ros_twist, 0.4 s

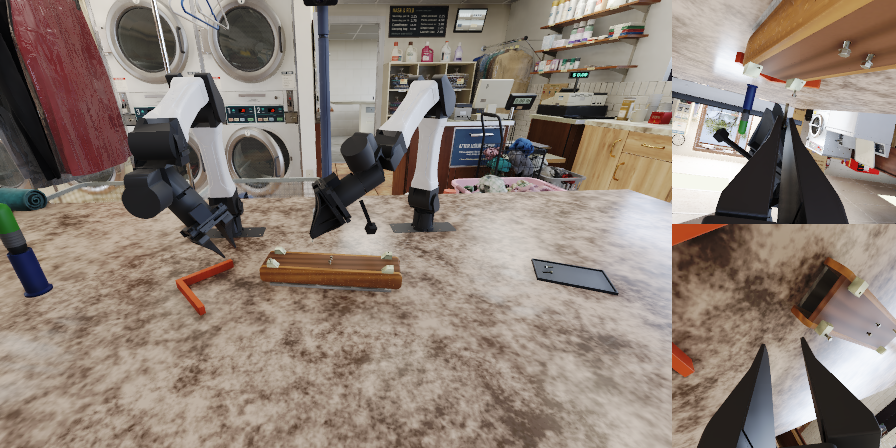R 339 -225 853, -1 55 -84, -62 65 44, 28. L 305 -34 867, 14 -84 -52, 98 20 -5, 6. Camera 922 -11 1167, -91 4 -41, 5 100 -1

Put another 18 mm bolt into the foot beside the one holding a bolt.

right_twist: {linear: {x: 0.000, y: 0.000, z: 0.000}, angular: {x: 0.00, y: 0.00, z: 0.00}}
right_gripper: {position: 0.028}
left_twist: {linear: {x: -0.035, y: -0.158, z: -0.025}, angular: {x: -0.30, y: -0.20, z: -0.25}}
left_gripper: {position: 0.003}
